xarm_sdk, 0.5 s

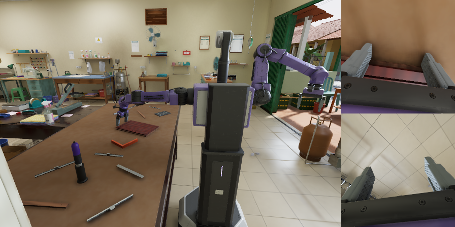R 87 -561 269, 0 0 -100, 57 82 0, 94. L 351 782 17, 9 23 -97, 92 -39 0, 94. Base. Camera -989 223 581, 94 8 -33, 9 -100 0
right.set_servo_cartesian([86.9, -560.9, 268.6, 179.8, 0.2, 145.2])
right.set_gripper_position(850)
left.set_servo_cartesian([351.1, 782.3, 16.5, -179.9, -14.1, 67.3])
left.set_gripper_position(850)
base.move(0.0, 0.0, 0.0)

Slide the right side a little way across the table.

right.set_servo_cartesian([86.9, -561.0, 268.5, 179.7, 0.2, 145.2])
left.set_servo_cartesian([337.0, 748.1, 16.9, -179.9, -14.1, 67.3])
